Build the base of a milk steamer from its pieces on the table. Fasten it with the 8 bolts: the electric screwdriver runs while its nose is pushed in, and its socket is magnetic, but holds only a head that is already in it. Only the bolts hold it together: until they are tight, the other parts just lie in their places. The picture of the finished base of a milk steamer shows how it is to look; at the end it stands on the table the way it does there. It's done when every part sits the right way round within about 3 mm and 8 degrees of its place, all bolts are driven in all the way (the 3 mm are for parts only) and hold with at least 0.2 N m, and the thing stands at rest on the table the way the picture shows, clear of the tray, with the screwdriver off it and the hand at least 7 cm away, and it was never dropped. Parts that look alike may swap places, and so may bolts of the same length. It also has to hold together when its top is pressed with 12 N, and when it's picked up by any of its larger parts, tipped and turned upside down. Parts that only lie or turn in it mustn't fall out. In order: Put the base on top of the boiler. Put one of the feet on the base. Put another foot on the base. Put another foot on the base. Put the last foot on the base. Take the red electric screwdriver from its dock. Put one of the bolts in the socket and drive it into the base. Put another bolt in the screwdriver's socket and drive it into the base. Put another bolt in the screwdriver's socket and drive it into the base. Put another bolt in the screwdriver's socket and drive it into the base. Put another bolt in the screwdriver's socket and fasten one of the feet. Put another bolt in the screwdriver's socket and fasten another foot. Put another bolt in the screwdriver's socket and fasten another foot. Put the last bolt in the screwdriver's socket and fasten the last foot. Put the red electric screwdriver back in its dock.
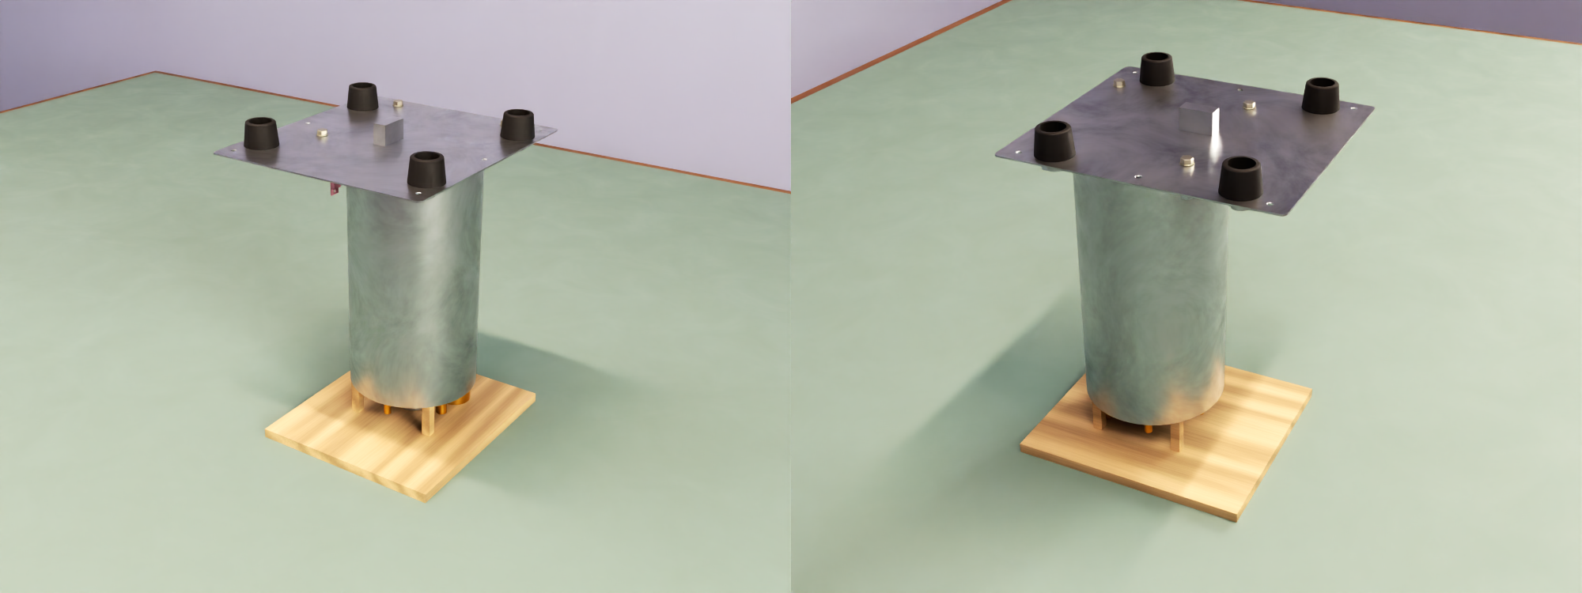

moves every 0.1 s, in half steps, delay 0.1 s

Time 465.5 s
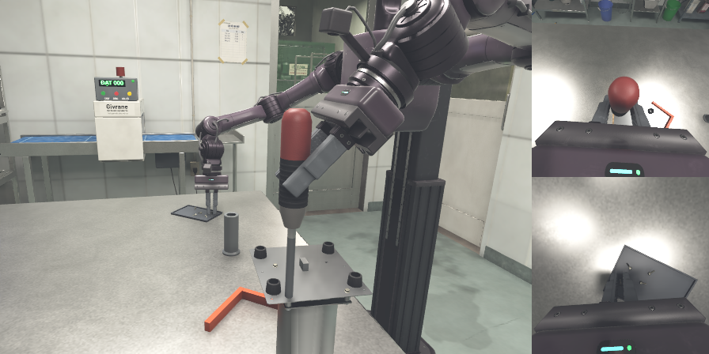C515 R460613540502597478400500492009e510528607 L510531349433573489483499599033e616482404

R503502503 L506478508
L506474508
L507482506
L505488505
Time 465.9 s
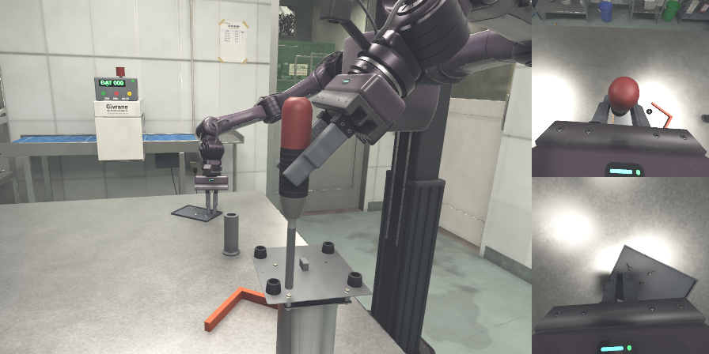C515 R460613540502597477400500492009e510528607 L510528349433573489484500599033e616481404

L505486503
L505484505
L505484505
R501500502500498500491 L505486505
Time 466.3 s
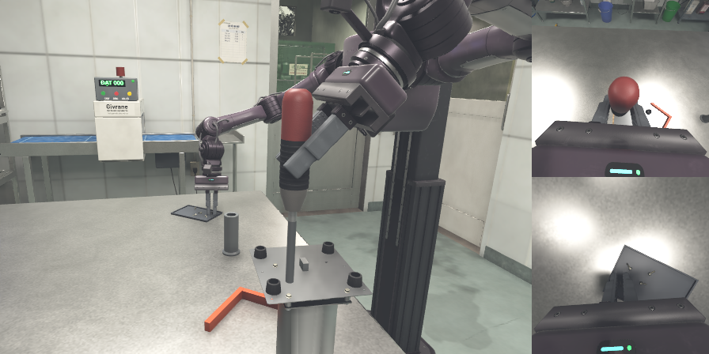C515 R460613540502597477400500492009e510528607 L510525349433573489483500599033e616479404

hold
R503500503500500500500
hold
R501500502 L505496505
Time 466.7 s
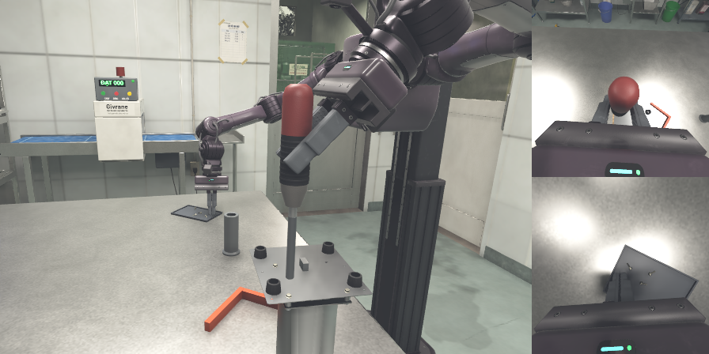C515 R460613540502597478400500492001e510528607 L510524349433573489484500599033e616478404

hold
hold
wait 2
Re504518493
hold
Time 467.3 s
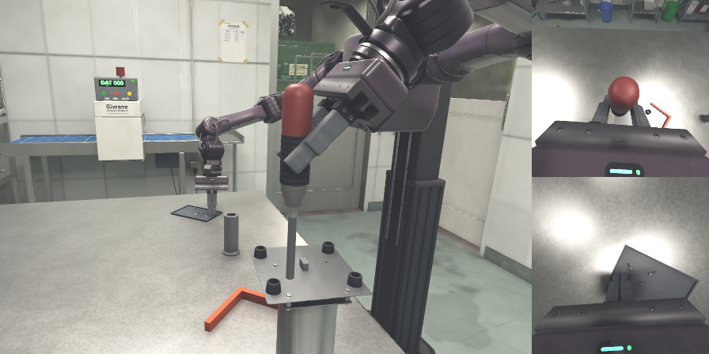C515 R460613540502597478400500492002e510528607 L510525349433573489484500599033e616478404

hold
hold
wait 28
L504494507
R501494502 L506490518500502500500
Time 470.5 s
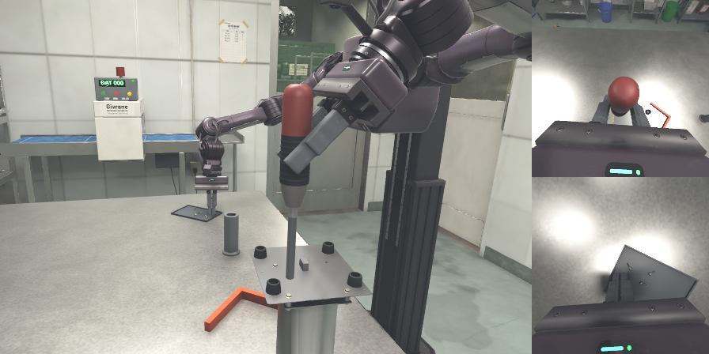C515 R460613540502597478400500492002e510531607 L510525349433573489484500599033e616479404

R501484502 L504482534500504498500
R502470499497494503500 L502470558503508497500
R507460496496486509500 L503462579503512495500
R515458487494474515500 L505458596505514495500
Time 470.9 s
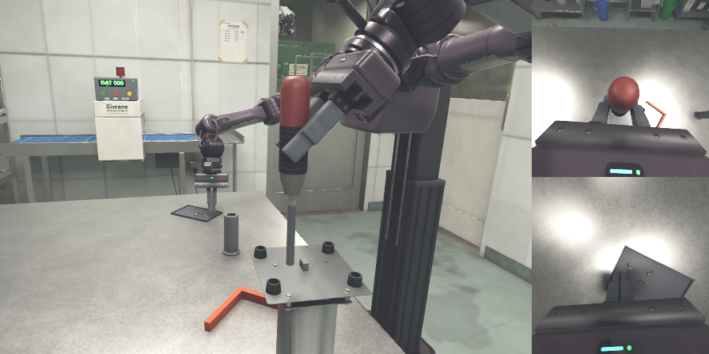C515 R460611540502597477400500491002e510530608 L510522353434574491486499599033e617479404

R523460475491462520500 L505460604505514495500
R527462465489452526500 L504472608505516495500
R529464464489450528500 L502484608505518495500e509490504
R531464464489450528500 L502492608505518497500e518468509
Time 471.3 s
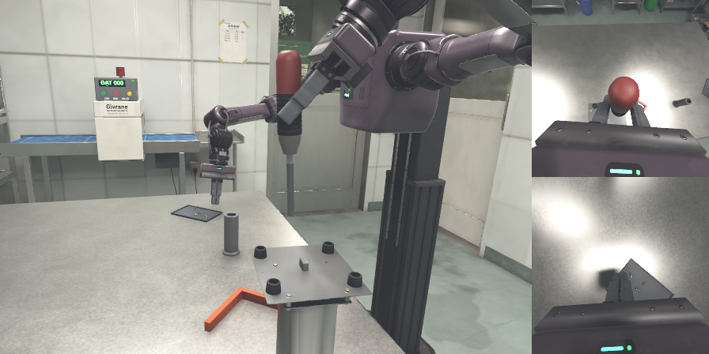C515 R464602535495596472406486469002e512528614 L509514373436577500496496600033e618481404

R534466463490450531500 L502496608503518497500e520458511
R533474459490450533500 L502496608502518499500e510474509
R533484457489452534500 L504500608503518497500
R537488451491454535500 L502496608504518499500
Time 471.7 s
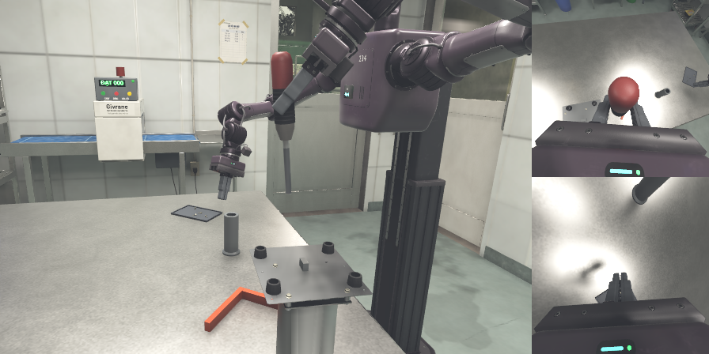C515 R471595526485590460435461435002e515527620 L509513399440579512511493599033e622476406

R539492450493456537500 L504498608504518499500
R542494448492456539500 L504500610502520499500
R541494452494456540500 L504500608502520500500
R541494452496458542500 L504500608502520500500
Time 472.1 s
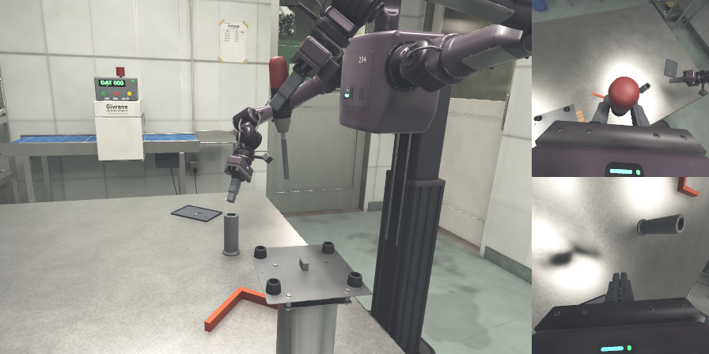C515 R480593514477582448474444422002e518529623 L508513422443579521524491597033e621476406

R543496449495460544500 L503502604501520502500
R544496445495460546500 L502518593501520504500
R545494443496462549500 L500534582501522506500
R547496442498466549500 L500556568501522506500
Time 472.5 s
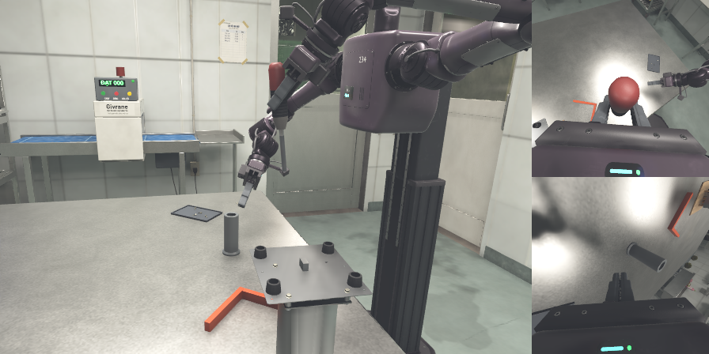C515 R489592502469572438519440422002e520532622 L509516444446579530538491592033e619472406

R550496440500468549500e496518468 L502574558498520508500
R550500440504470552500 L504582552498520508500
R549508442505474555500 L504586550500520508500
R551522445507478555500 L504588552500520508500
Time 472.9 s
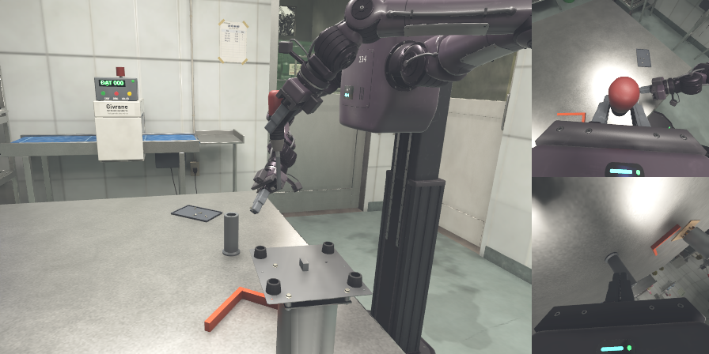C515 R499592489461559429557456431002e519536615 L508531457447576537553495585033e616474405

R546532447509482554500 L502584552498520510500
R537532451510486550500 L501572548498518508500
R526522455510490542500 L502558542499514506500
R513506466506494526500 L502534527499508504500
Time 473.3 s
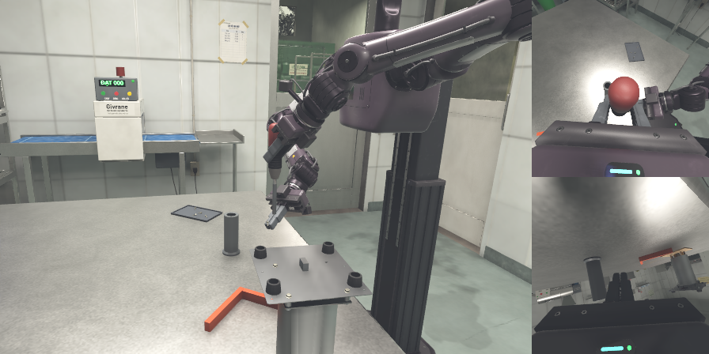C515 R509598477450546427578488439002e520545599 L508549468449574544565499576033e606470405

R503494480503496511500 L501514515500504502500
R500490492501498504500 L500502508
R499490498
hold
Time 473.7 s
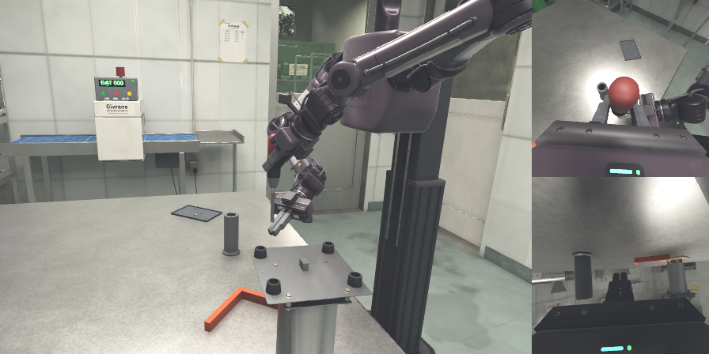C515 R510599471447542426581500442002e520546591 L508555472450573546568500574033e600468405

hold
hold
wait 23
R501494502
R503490503
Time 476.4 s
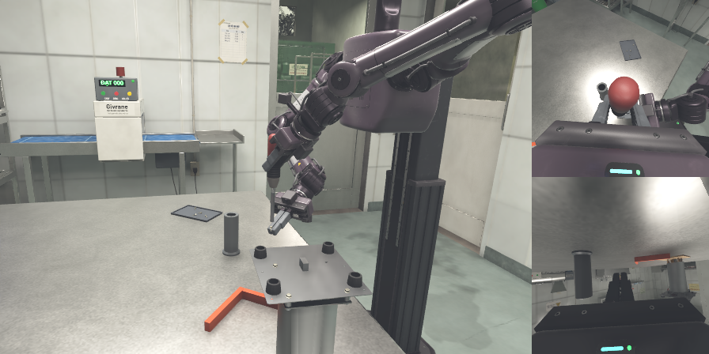C515 R510598471447542426581500442002e520546591 L508555472450573546568500574033e600468405

R503488503
R501490502
R502488500
R504488501
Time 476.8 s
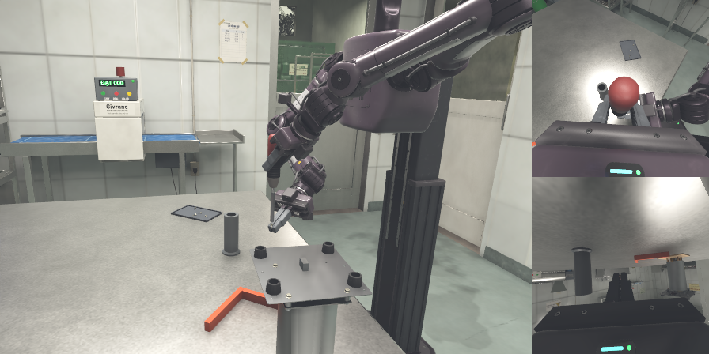C515 R510596471447542427581500441002e520546592 L508555472450573546568500574033e600468405

hold
R501496502
R501496502
R501494502
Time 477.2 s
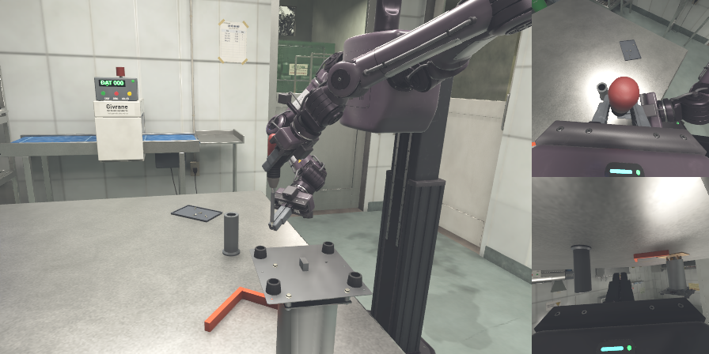C515 R510595471447542426581500442002e519545592 L508555472450573546568500574033e600468405

hold
hold
R501496502 L504498501
hold
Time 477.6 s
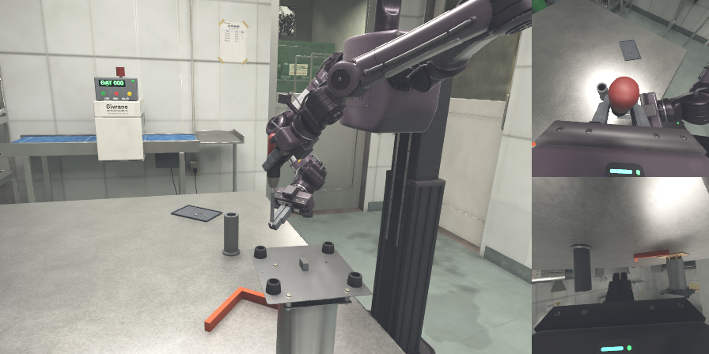C515 R510594471447542427581500442002e519545592 L508555472450573546568500574033e600468405

hold
hold
Re513512505
hold
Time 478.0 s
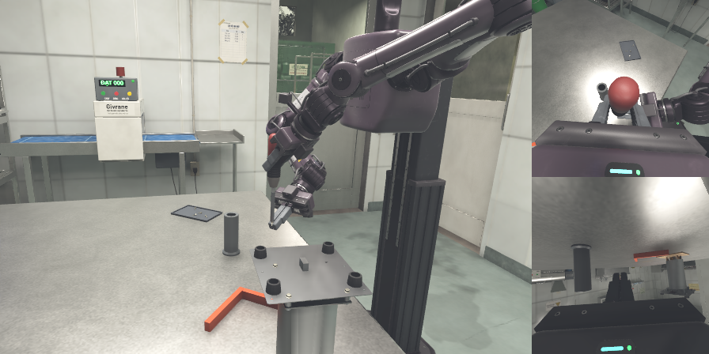C515 R510594471447542427581500442002e519545592 L508554472450573546568500574033e601469405

hold
R501496502498500501500
hold
hold
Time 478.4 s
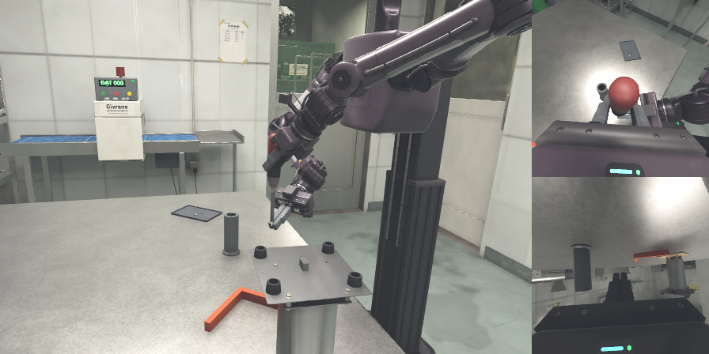C515 R510594471447542426581500442002e521547593 L508554472449573546568500574033e601469405

hold
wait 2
R501496502500496500500
R500496500500492502500
R500496502500486502500
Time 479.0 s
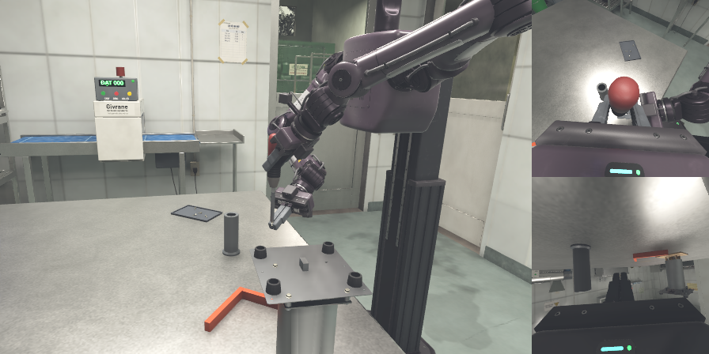C515 R510594471448542425582500443002e521546593 L508554472449573546568500574033e601469405

R501496502500482502500
R503496505500478500500
R503496505500476500500
R499496504498474500500
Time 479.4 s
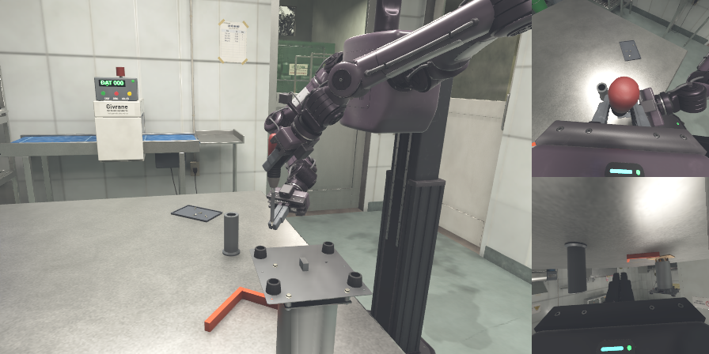C515 R510594471460542419590501456002e517543597 L508554472449573546568500574033e601469405

R500496502498474500500
R500496502500472500500
R501496502500472500500
R501498504500474500500
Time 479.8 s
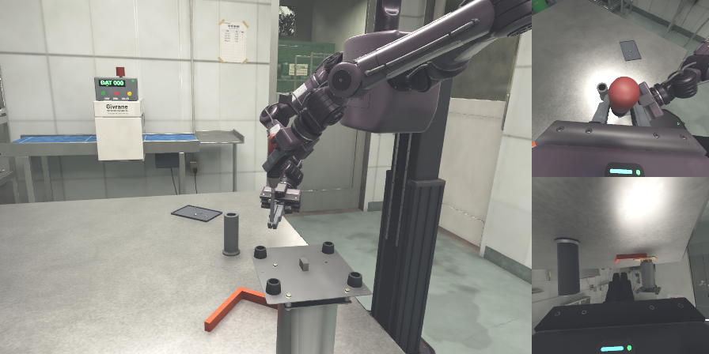C515 R510594471478542412597500476002e513537601 L508555472449573546568501574033e601469405

R501498502500478500500
R501498502500490502500
R501498502500504502500
R501498504500508500500
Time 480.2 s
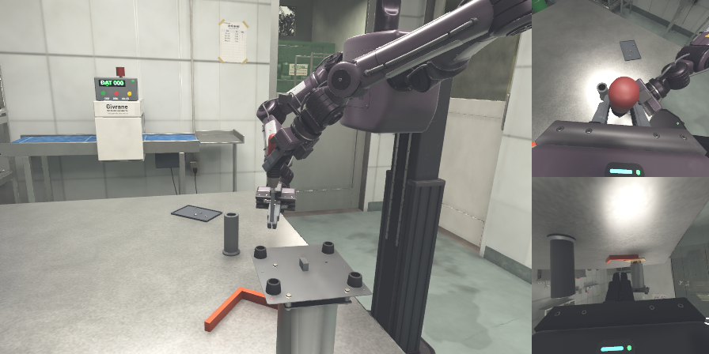C515 R510594471488542410599501487002e510532602 L508555472450573546568500574033e601469405

hold
hold
hold
Re515516506
R501498502
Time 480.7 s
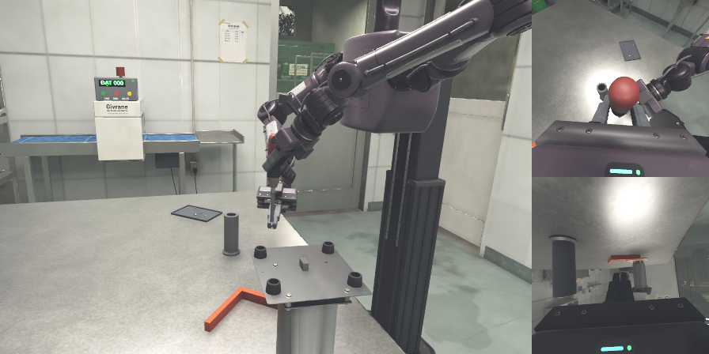C515 R510594471486542410599500484002e511533602 L508555472450573546568500574033e601469405

hold
hold
hold
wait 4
R501498502500494500500
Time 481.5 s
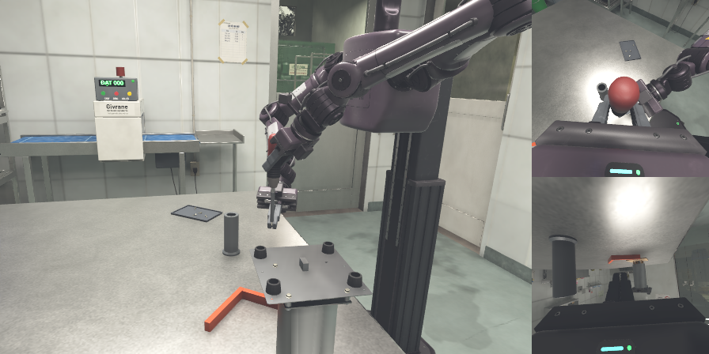C515 R510594471486542410599501484002e513535603 L508555472450573546568500574033e601469405

R501498502500488500500
R500498502500480500500
R500498502500474500500
R501498502500472500500
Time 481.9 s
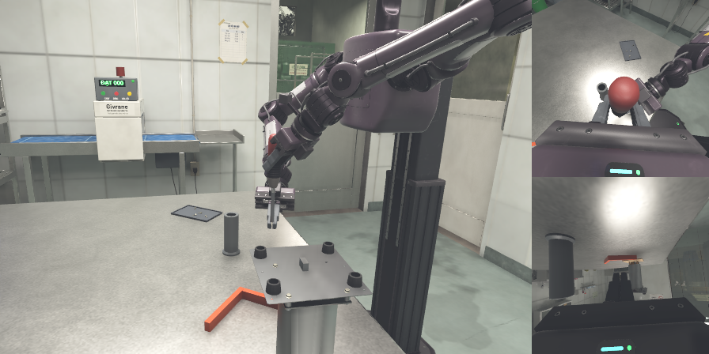C515 R510594471494542410600501493002e511533603 L508555472449573546568500574033e601469405

R501498502500472500500
R501496502500472500500
R501498502500474500500
hold
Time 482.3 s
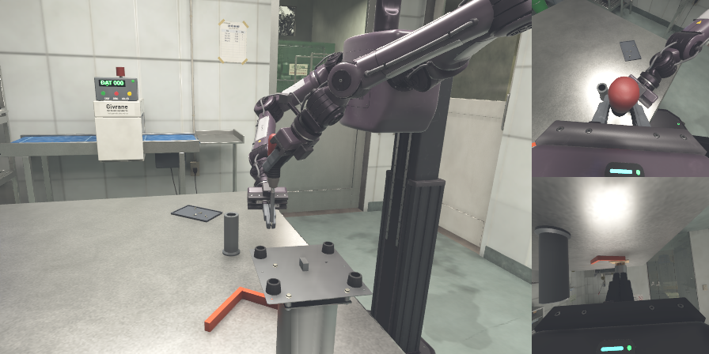C515 R509594471513542410599500515001e507528600 L508555472449573546568500574033e601469405

R501498502500502500500
hold
hold
hold
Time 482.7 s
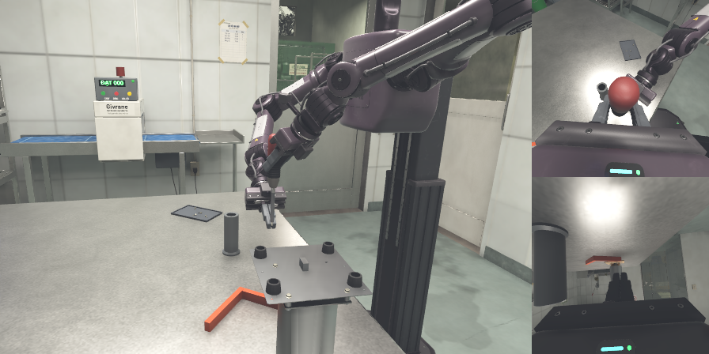C515 R510594471517542411598500519002e506527599 L508555472450573546568500573033e601469405

L501498502500500500500
hold
Re507512504
hold
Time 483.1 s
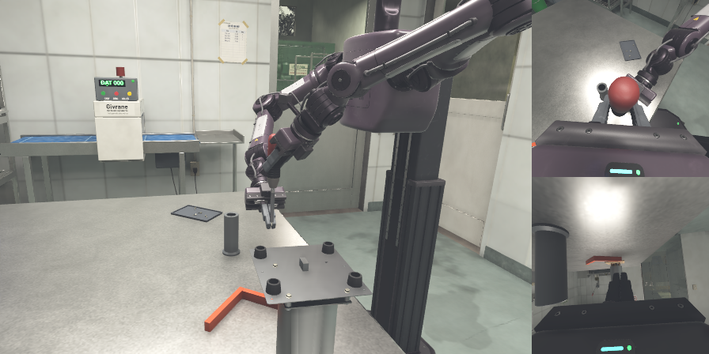C515 R509594471517542411598500519002e506527599 L508555472450573546568500574033e600469405

hold
hold
hold
R501498502
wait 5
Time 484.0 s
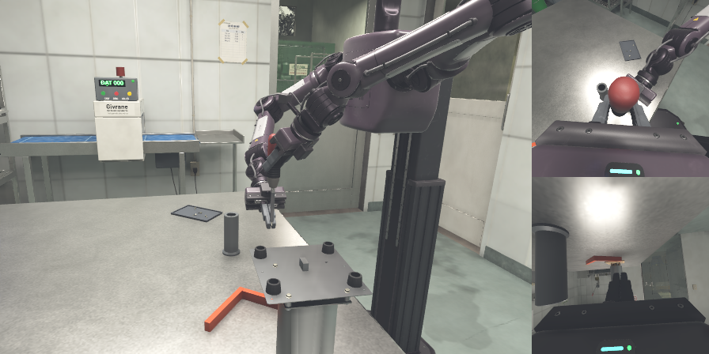C515 R510594471517542411598500519002e507529600 L508555472450573546568500574033e601469405

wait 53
R501496502
hold
R501498502500500500515
R501498502500500500508
hold
hold
hold
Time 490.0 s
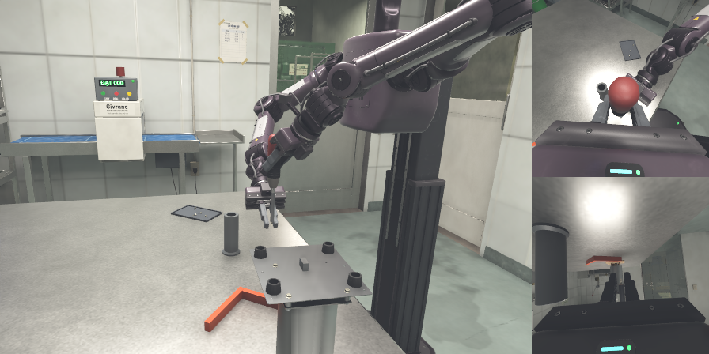C515 R509594471517543411598500519016e507529600 L508555472450573546568500574033e601469405

hold
hold
R502504509
R498512518 L504496501
R492520533501502496500 L502496499
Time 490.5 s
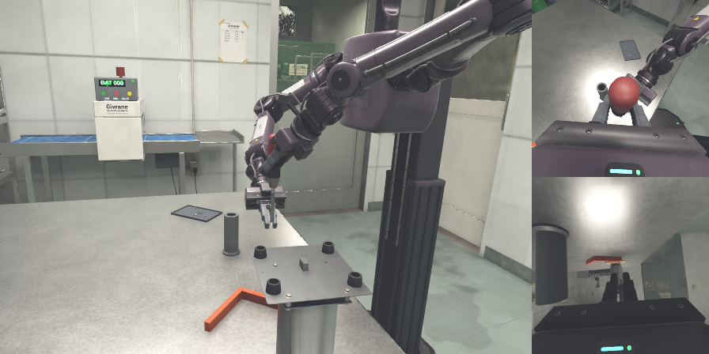C515 R509594471517543411598500519009e507529600 L508555472450573546568500574033e600469405

R487526544504504491500 L503494495
R478522548513510481500 L506486477500498500500
R472514545522516470500 L510476461500494500500
R475504535521516472500 L511474455500494502500e555552493
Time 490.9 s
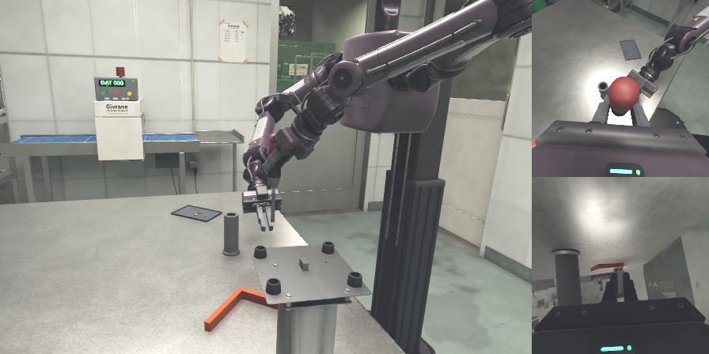C515 R506599480517546413599491515009e509529605 L508554469450573546567500574033e604471404

R482500524516512477500 L511476457500494502500e551580492
R485500519514512479500e493492502 L508478459e544622498
R487502519514512479500 L510480461500496500500
R479502528518516476500 L511466455500496500500
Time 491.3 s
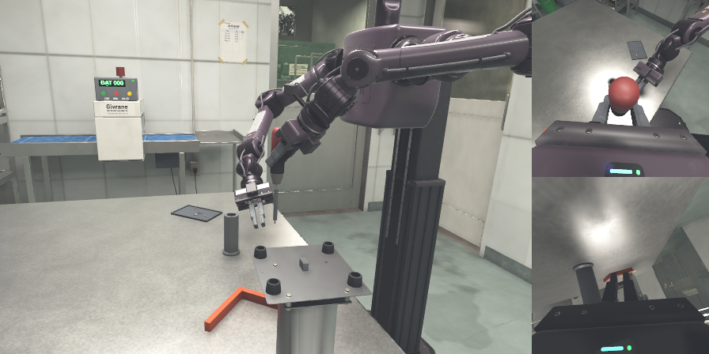C515 R501600485518554417596471502009e508525606 L510549460447573544564500577033e616489403

R467496535525524467500 L517456432500492500500
R465504543530530460500 L521454417500490498500
R462502544532532461500 L520450410500488500500e513512505
R463500542532534463500 L518448410498488500500e515484498
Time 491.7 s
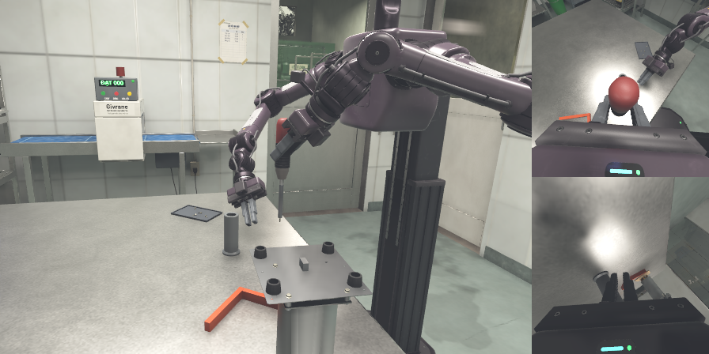C515 R495601493519563425584450479009e507523608 L512541446445573541560500580033e621511408

R465500541531538464500 L516450411498490500500e512468495
R466498539531540466500 L513448413500490500500e510462494
R465502541531542466500 L517448416500490500500e508462494
R463502540530544468500 L519448416498490500500e506462493
